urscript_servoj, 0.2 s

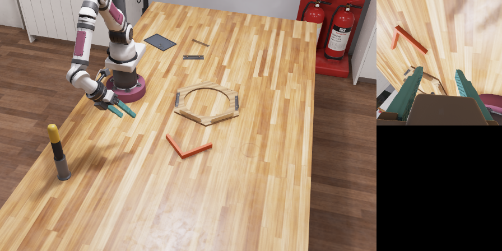R joints 89 31 108 10 78 -29, 124 -302 140, 48 34 -81, -87 28 -40, 56. Camera 603 -1361 1107, -17 73 -66, 97 25 2
servoj([1.5511, 0.5461, 1.8884, 0.1780, 1.3683, -0.5104])
rq_move(76)

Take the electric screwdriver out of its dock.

servoj([1.5759, 0.4442, 1.8959, 0.1008, 1.1888, -0.4456])
